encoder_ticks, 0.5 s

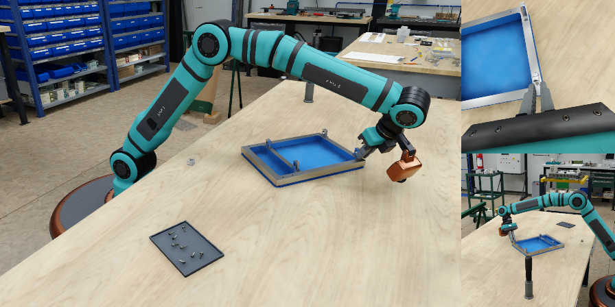R joints 5 33 74 22 98 41, 877 16 42, -37 40 -84, 74 68 -1, 10. Base. Camera 812 -1023 518, -29 85 -44, 94 33 0
2101,2422,2892,2297,3157,2512,10,0,0,2048

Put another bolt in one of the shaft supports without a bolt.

2103,2406,2880,2280,3177,2510,10,0,0,2048
